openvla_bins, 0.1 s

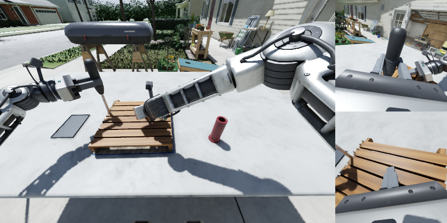R -110 -4 528, -41 5 91, 85 -34 40, 0. L -273 -121 442, 76 -39 52, 65 49 -58, 34. Base. Head 0 40. Camera 404, 0 -77 -64

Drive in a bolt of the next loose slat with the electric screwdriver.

128 128 128 128 128 128 1 128 129 129 128 128 128 55 128 128 128 128 128
